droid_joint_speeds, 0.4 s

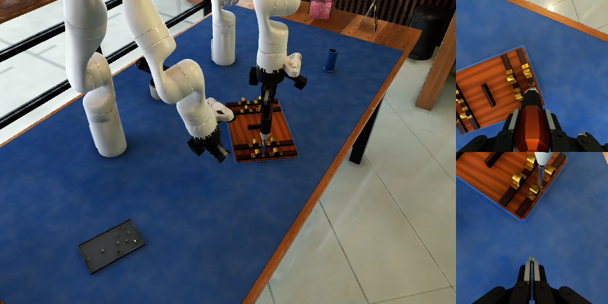R joints -13 26 -10 121 -29 32 104, 436 -261 870, 8 32 -94, 97 -25 0, 2. L joints 42 47 -7 56 6 77 112, 497 -99 958, 1 0 -100, 35 -94 0, 30. Camera 875 -877 1617, -40 60 -70, 83 55 0

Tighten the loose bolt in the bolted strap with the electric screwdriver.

[0.00, 0.00, 0.00, 0.00, 0.00, 0.00, 0.00, 1.00, -0.26, -0.12, -0.13, 0.24, -0.16, -0.21, 0.20, 1.00]
